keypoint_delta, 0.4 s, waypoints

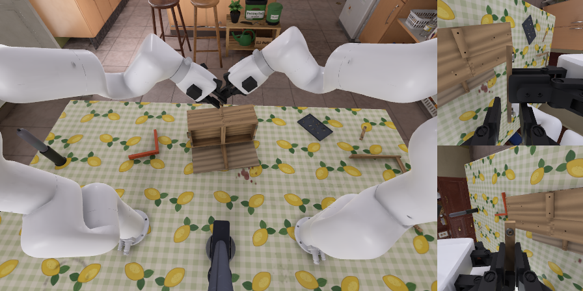R 29 493 556, -70 72 2, 72 70 -2, 12. L -2 497 521, 71 70 -3, 70 -71 -3, 25. Camera 796, 0 83 55, 100 0 0

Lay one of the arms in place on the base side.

R501503500504504500496497500 L498498500503497500497503500
